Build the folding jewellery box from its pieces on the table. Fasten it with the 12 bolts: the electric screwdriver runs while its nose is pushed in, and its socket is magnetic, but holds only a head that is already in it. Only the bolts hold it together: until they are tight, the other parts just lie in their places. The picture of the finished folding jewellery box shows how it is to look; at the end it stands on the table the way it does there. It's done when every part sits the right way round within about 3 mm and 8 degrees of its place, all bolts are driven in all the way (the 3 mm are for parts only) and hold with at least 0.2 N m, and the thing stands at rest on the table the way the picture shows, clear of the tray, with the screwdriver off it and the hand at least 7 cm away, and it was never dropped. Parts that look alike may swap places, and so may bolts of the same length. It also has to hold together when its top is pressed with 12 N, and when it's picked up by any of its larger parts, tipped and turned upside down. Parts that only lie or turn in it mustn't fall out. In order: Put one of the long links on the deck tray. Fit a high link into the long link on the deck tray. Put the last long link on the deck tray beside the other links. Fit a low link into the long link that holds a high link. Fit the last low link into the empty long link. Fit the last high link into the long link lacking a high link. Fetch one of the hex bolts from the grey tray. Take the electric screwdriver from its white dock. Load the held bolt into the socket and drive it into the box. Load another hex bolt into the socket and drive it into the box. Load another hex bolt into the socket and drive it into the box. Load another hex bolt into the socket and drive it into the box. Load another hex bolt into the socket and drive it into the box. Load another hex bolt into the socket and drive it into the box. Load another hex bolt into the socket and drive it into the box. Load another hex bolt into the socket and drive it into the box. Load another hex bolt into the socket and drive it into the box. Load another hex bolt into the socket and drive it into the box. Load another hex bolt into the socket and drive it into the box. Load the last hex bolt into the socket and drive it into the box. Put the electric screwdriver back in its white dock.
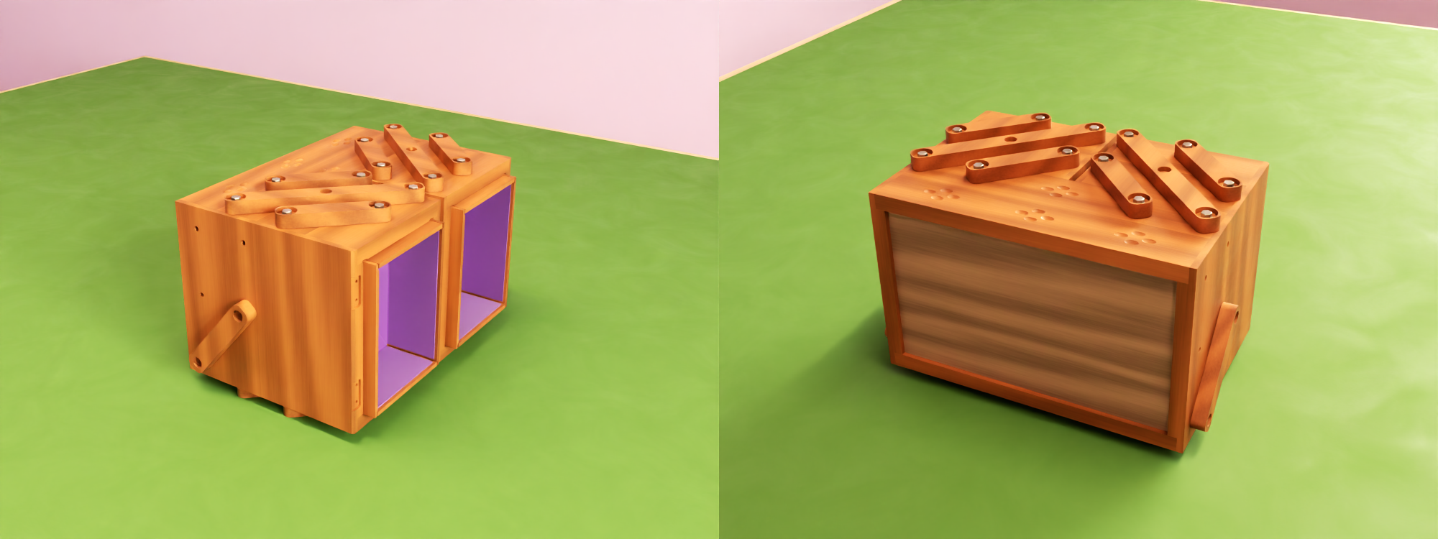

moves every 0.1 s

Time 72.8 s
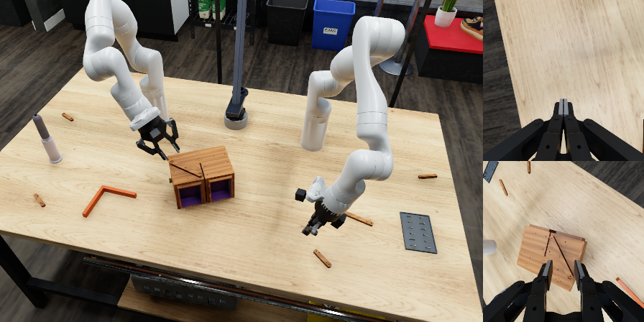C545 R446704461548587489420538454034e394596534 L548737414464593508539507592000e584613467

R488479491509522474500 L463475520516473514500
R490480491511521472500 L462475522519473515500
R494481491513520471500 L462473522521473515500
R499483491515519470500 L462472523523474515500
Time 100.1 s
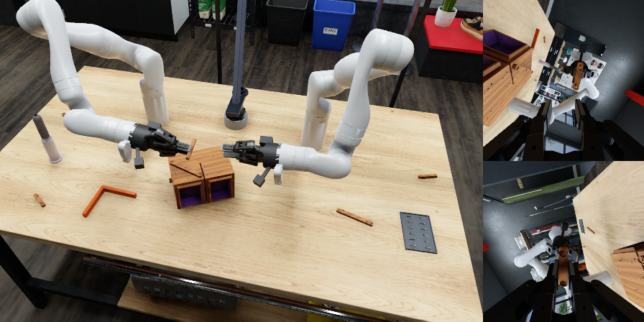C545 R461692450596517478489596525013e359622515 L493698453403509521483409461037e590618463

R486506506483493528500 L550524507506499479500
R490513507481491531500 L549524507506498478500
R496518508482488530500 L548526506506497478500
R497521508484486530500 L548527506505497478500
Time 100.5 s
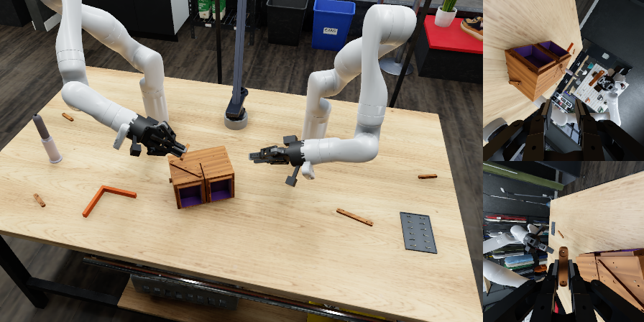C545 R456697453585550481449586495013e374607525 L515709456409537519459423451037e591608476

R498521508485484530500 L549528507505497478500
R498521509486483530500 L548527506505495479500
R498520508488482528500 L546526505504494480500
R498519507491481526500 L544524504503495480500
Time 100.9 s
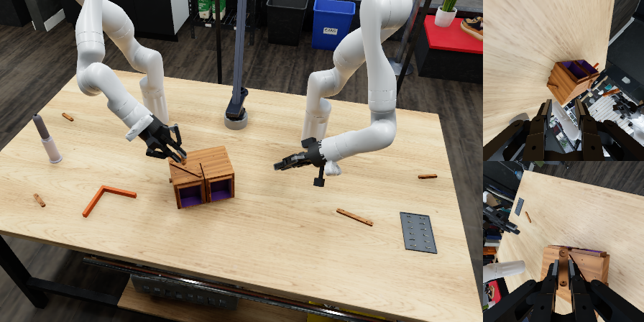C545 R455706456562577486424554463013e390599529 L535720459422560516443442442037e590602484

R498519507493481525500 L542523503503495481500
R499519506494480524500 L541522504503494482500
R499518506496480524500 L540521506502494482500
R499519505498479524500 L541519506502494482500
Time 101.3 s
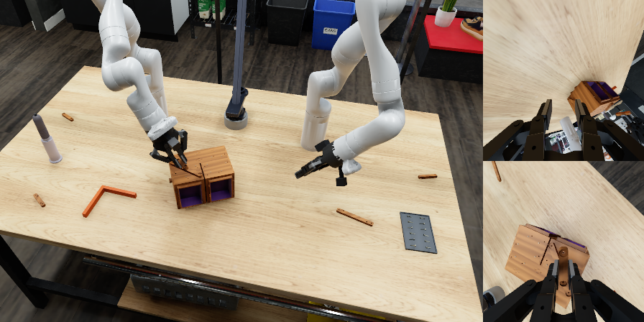C545 R454713458535594493426522436013e403598526 L554730462439578513436460434037e587599489

R499520504499477523500 L544520504502493481500
R499519504501478522500 L546521503501492480500
R499515502502482518500 L547523505500491480500
R500511501502487513500 L550523505499490480500
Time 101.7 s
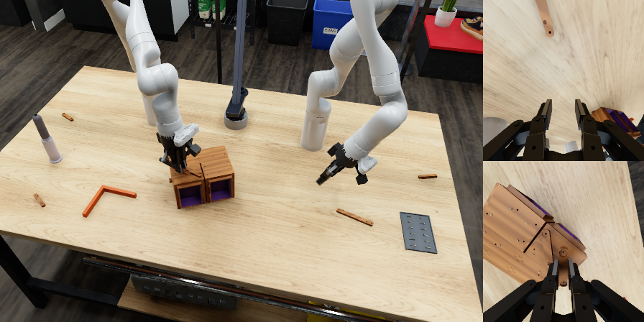C545 R454720459506600499446502416013e415602519 L573739464460591508437479425037e584597492

R500507500501494507500 L550524506499490479500
L549524506499490479500
L546523505498490481500
L541520503497491483500
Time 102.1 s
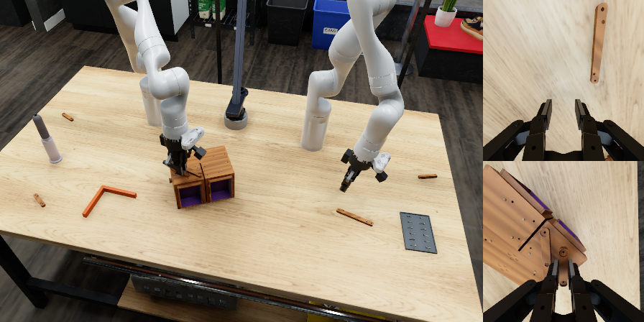C545 R454722459500600499451500413013e419603517 L595749467486599502446494416037e582598490

L529515503498494487500
L518509503499497491500
L508505501
hold
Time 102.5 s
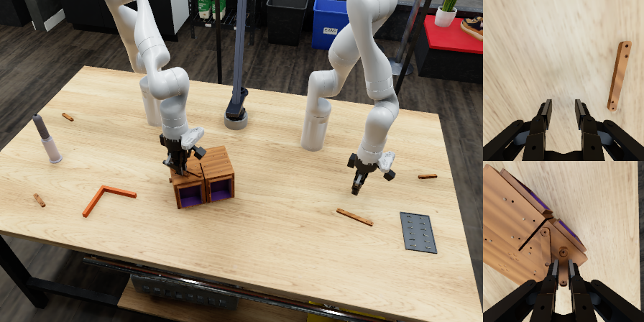C545 R454722459500600500451500413013e418603517 L603754468499600500451500413037e582600486

hold
hold
hold
hold
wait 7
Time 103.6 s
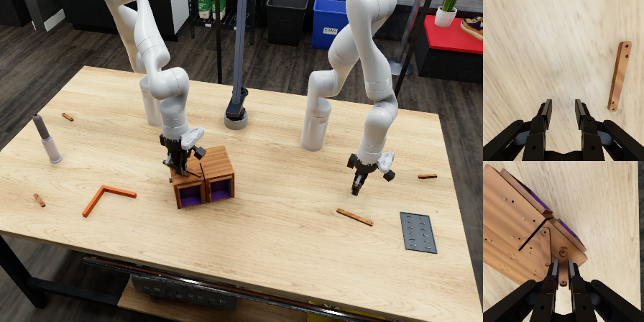C545 R454722459500600500451500413013e418603517 L603754468499600500450500413037e581600486

R500501500 L499500498
R500504500 L496500495500499500500
R500506500 L492500487
R500506500 L487500479
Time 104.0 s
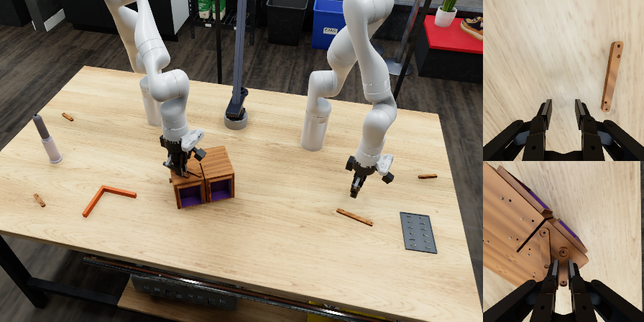C545 R454724459500600500451500413013e419603516 L601754464499600500451500413037e579601485

R501505500500499501500 L482500472
R501505500 L478500467
R501503499500500500500 L479504468
R500502500 L483510474
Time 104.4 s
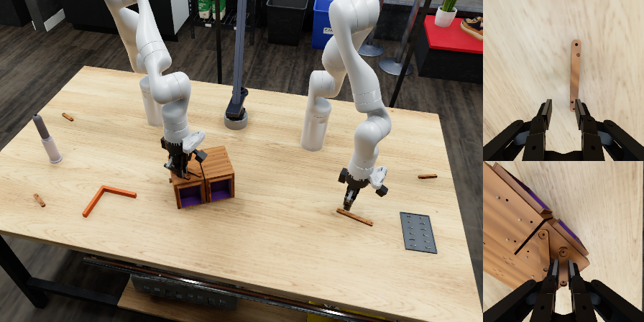C545 R454725459500600500451500413013e419604515 L593755451500600501451500413037e570604479

R500503500 L489514484
R500503500 L496512493
R500504500 L499508499
hold
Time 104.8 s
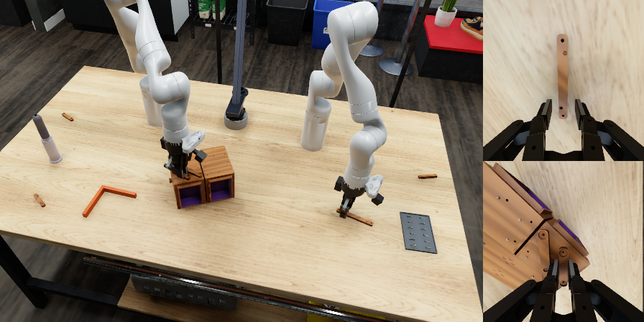C545 R454725459500600500451500413013e419604515 L590760448499600501451500413037e569608473

hold
L501500500499499500464
hold
L500500500500500500500
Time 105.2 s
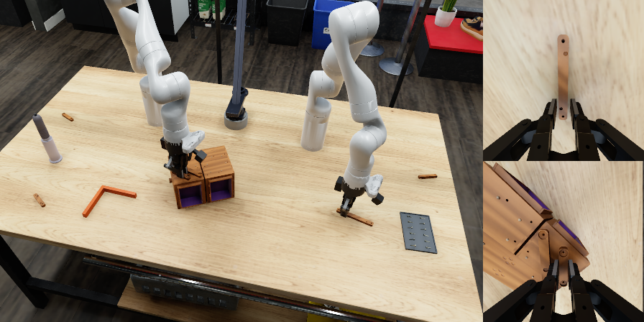C545 R454725459500600500451500413013e419604515 L591760448500600500452500412014e569608473

hold
hold
hold
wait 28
R500504500501500500515
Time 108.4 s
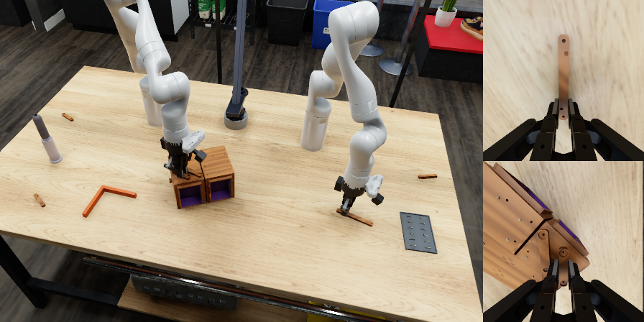C545 R454725459500600500451500413013e419604515 L591760448500600500452500412013e569608473

R500504500501500500504
hold
R502496503 L500495500
R501488501 L500489500
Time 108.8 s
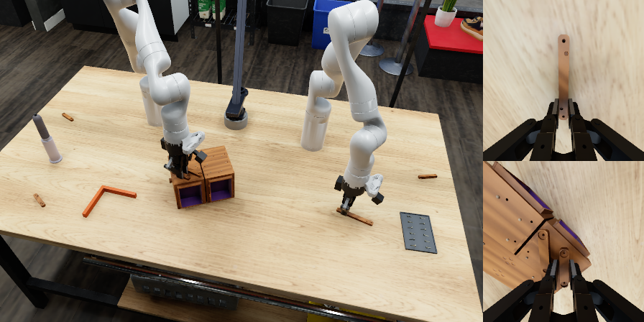C545 R454725459500600501451501413017e419604514 L591758448499600500452500413013e569607474

R500474499498502496500 L493479501500505503500
R500462500498505491500 L483472505502512507500
R501453500497508485500 L475469506501518510500
R503452499497509480500 L469472508501521513500
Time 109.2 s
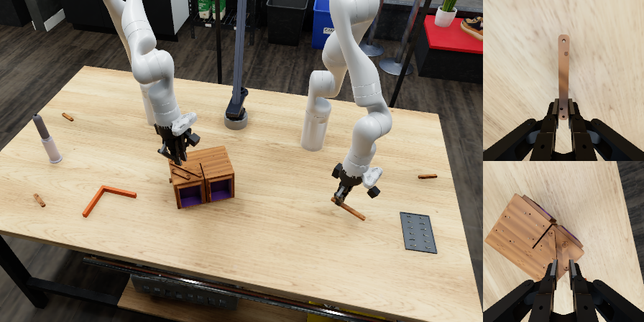C545 R455708459516599496444506417017e412599524 L582747450489599502435494424013e571601484

R502454498498510477500 L466475508500522515500
R501455498499510476500 L467476508499522516500
R500457500499510476500 L468477508498521516500e512495512
R499459502500510477500 L468478507497519515500
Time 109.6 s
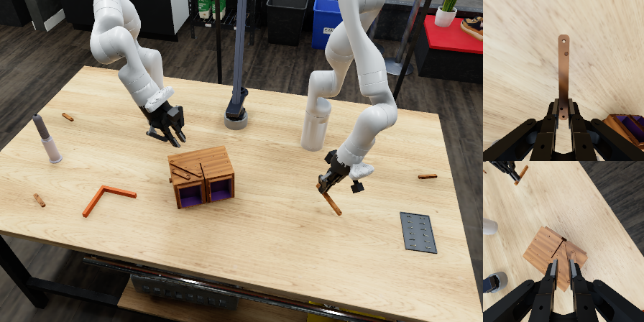C545 R455690459546588489437524426017e401594538 L568736453469595506418476448013e576597492

R498461504501509477517 L468478507497518515500
R496464506502508477500 L469478507496518515500
R494469510502507476500 L470477507495517516500
R490474515502507475500e489498516 L468476508494517517500
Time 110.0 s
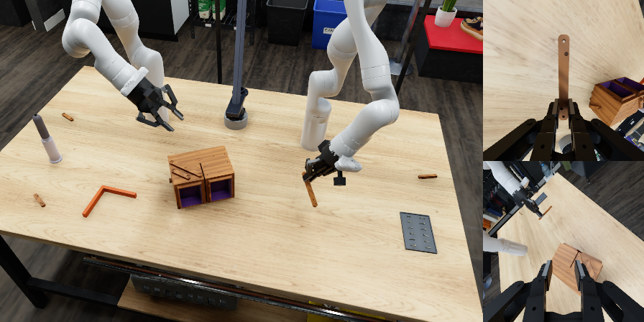C545 R453675463571569484441546434033e395592547 L554726456451587510415455473013e580595496

R484480522503507474500 L464474508493517518500
R483487525504506473500 L461473509492517520500
R492493521505505472500 L460471510491517521500
R507496514506504471500 L458470510491515522500
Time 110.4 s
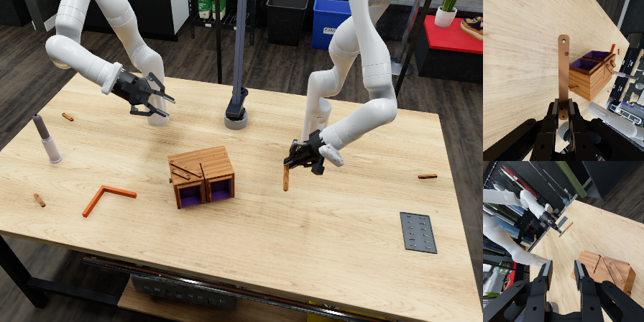C545 R448671472590538480458570443034e388592551 L537714460432572515427431502013e583595498

R521498506506504471500 L456470511490514522500
R526500500505503476500 L455470512490512523500
R521501498504501483500 L455469512491510523500
R513501498502500490500 L455469511491508522500
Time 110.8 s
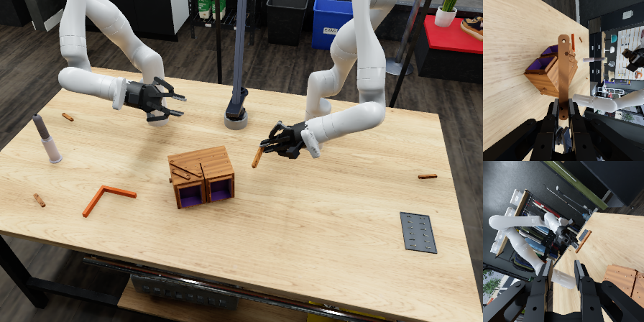C545 R458671472597511479480584449034e375600539 L517700464416550519455414525013e586596496

R506501499 L455469512491507522500
L455469512492505523500
R500500500 L456470511493504523500
L456471511493503522500
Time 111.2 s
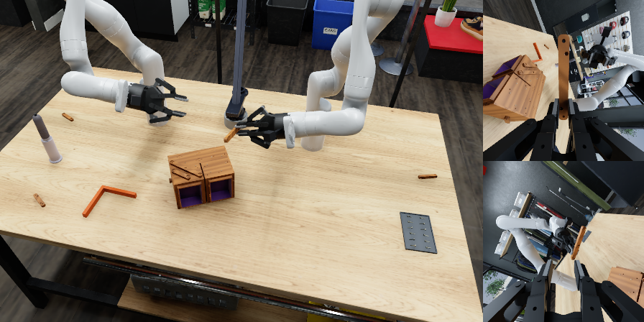C545 R459671472597509479481584449034e373601536 L498687469405524521486409539013e587599490

L456473512494502521500
L458477512494501520500
L461482511495500519500
L466487508496499516500
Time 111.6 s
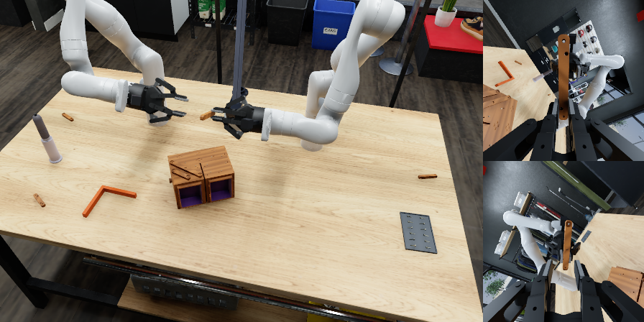C545 R459671472597509479481584449034e373601537 L481677473403499522512413548013e585605478

L476493506498499511500
L486498505499499506500
L494500503500500503500
hold
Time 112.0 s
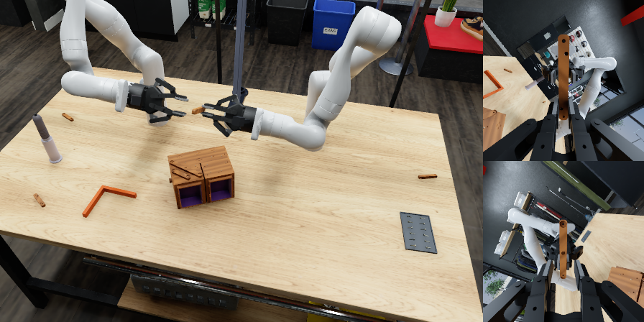C545 R459671472597509479481584449034e373601537 L475676475403491522519415550013e582611470

hold
hold
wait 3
R504500499
R509500497500501499500
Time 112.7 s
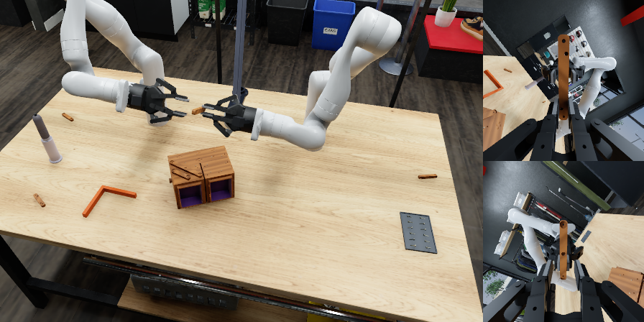C545 R460671472597509479481584449034e373601536 L475676475403491522519415550013e582611470

R515500495
R519502494
R517501495500501500500
R512500497
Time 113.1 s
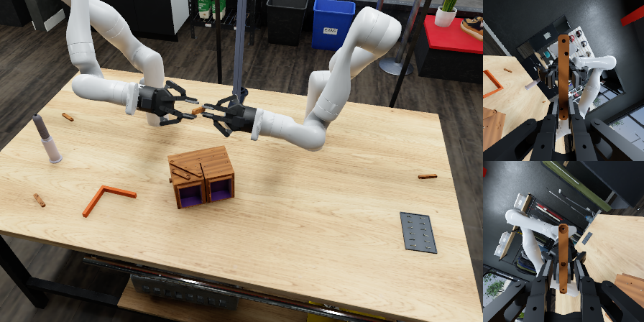C545 R467671470597508477481584449034e375602533 L475676475403491522519415550013e582611470

R505500499
R502500500
L499500500
R500500500500500500466
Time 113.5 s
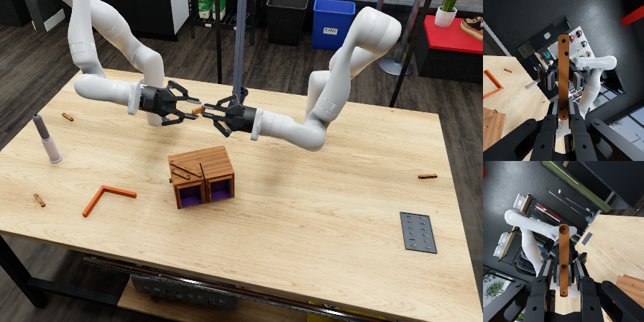C545 R468671470597508477481584449034e376602533 L475676475403491522519415550013e582611470

L500500500
hold
hold
hold
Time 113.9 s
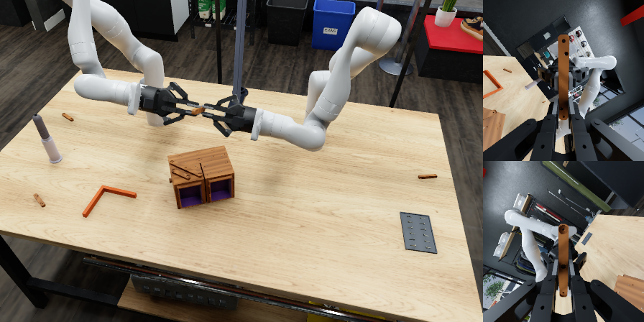C545 R468671470597508477481584449013e376602533 L475676475403491522519415550013e582611470

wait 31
L500500500500500500517
hold
hold
hold
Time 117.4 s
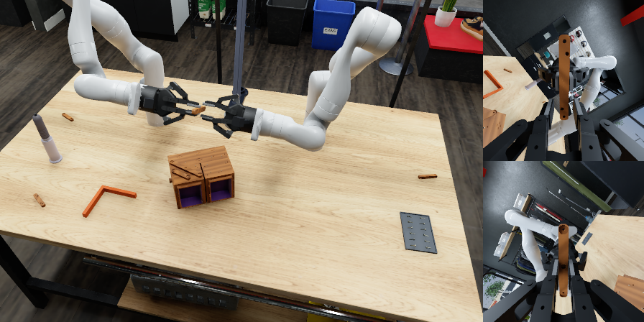C545 R468671470597508477481584449013e376602533 L475676475403491522519415550030e582611470

L501500500
L505500499
L511500497499499500500
L515499492491499502500
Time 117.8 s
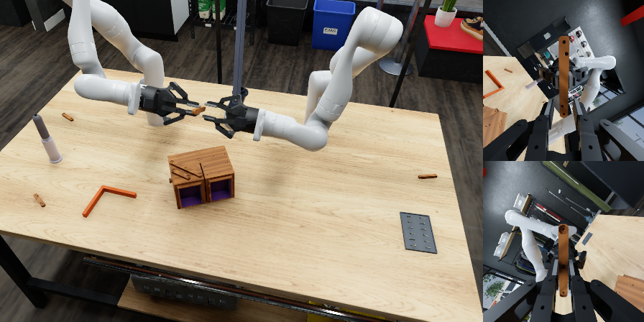C545 R468671470597508477481584449013e376602533 L478676474403491522519416550030e584611470

R499500500 L514499489483499504500
R496497500502500498500 L503499491478498505500
R492492501504500497500 L491499496477498505500
R487484503509500493500 L483498501477499504500
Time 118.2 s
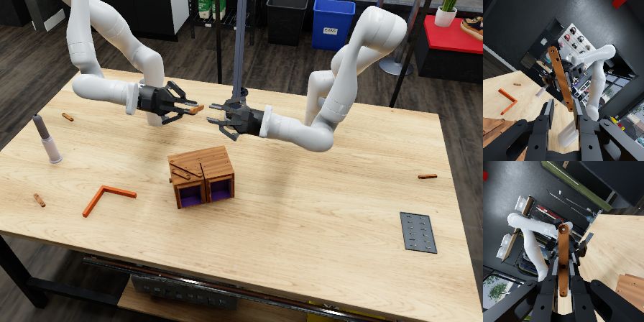C545 R466670470597506477483586452013e375602533 L479675471403492522522436573030e585611471

R486477504514500490500 L481498501476498503500
R495476501518499487500 L477499504475498502500
R509480498519499485500 L476500505476499501500
R514488497514499488500 L480500505482500500500
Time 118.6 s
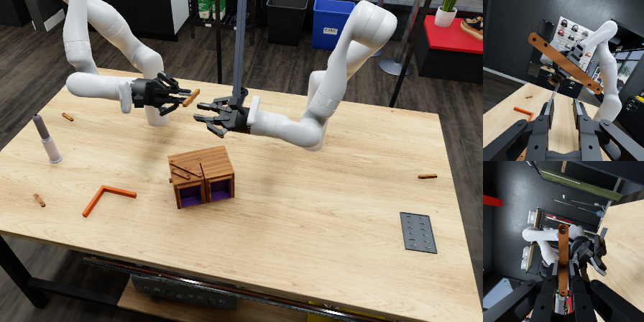C545 R464660470597495478499597475013e374602534 L470675472403497522522467592030e579608473

R512496498508499494500 L486500503489499499500
R507499499 L492500502495499499500
hold
hold
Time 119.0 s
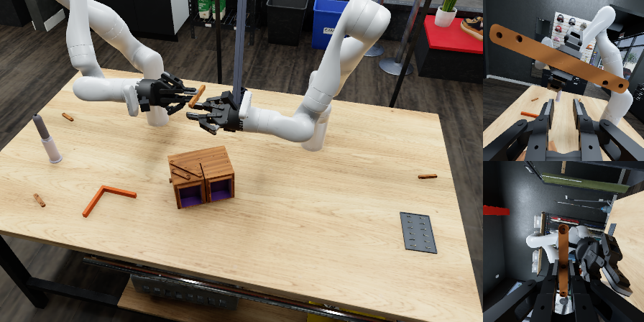C545 R468659470597491479505598482013e373603531 L466675473402500522521477595030e576606475

L501500500500500500500
hold
hold
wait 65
R498500500498501502500 L503500499
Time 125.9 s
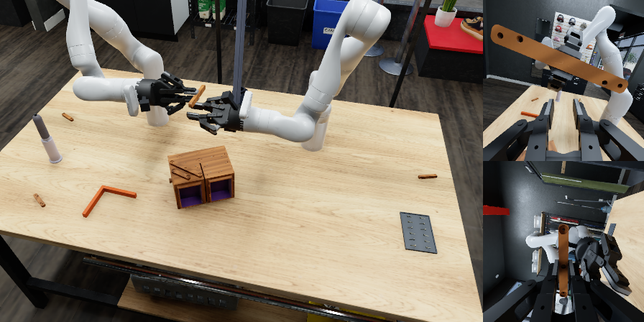C545 R468659470597492479504598482013e373603531 L466675473402500522521477595030e576606476

R493501501494501506500 L508500498
R490505502487500513500 L517502496500500498506
R489511503478499522500 L527505496499500496500
R495519503472497527500 L536509495498500492500
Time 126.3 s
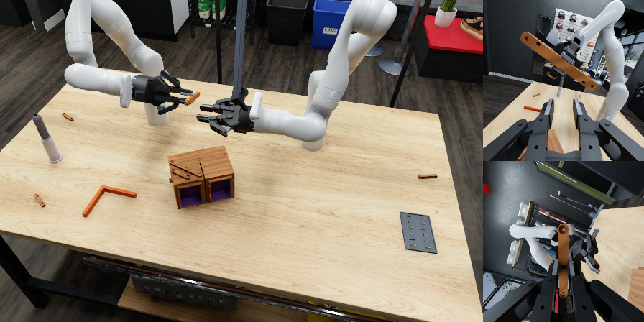C545 R464663471597510479482589458013e378598539 L475676472402504521520477595030e580605478

R504527501470494530500 L542514497497500486500
R511532500470491530500 L545518498496500481500
R513534502471489531500 L547519498496500479500
R512533502472486530500 L549519497496500479500
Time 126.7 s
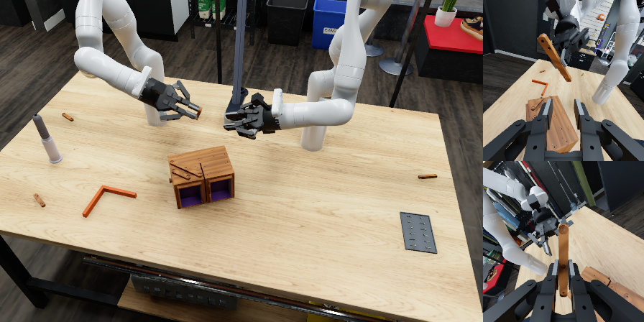C545 R468676471589542481461547421013e389593546 L495684471407531520513477596037e584596496

R512532502474483530500 L551519496496501479500
R511531501476481529500 L550519496496501479500
R511529501479480527500 L547519497497500480500
R510526500481480525500 L545518499497500481500
